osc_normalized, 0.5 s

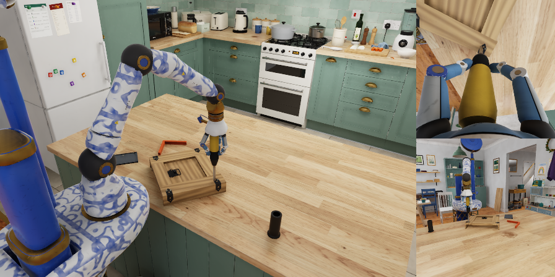R 508 -144 204, 4 -2 -100, 78 -63 4, 27, tips 0 -35 146, 13 7 145, -13 7 146. Base. Camera -387 -744 868, 71 51 -49, 58 -81 0

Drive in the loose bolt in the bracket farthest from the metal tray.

[0.000, 0.000, -0.003, 0.000, 0.000, 0.000, 0.82, 0.000, 0.000, 0.000, 0.006, 0.000, 0.000, 0.000, 0.000, 0.000, 0.000, 0.000, 0.000]
